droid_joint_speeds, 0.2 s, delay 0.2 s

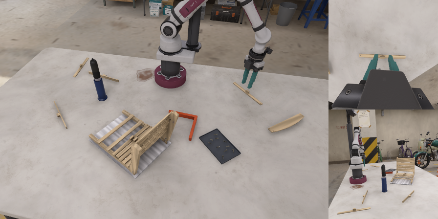R joints -83 35 107 -12 45 122, 54 384 71, 0 -2 -100, -77 -64 1, 30. Camera 993 191 765, -69 -16 -70, -22 98 -1

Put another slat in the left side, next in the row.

[-0.02, 0.03, -0.04, 0.01, 0.00, -0.01, 0.62]
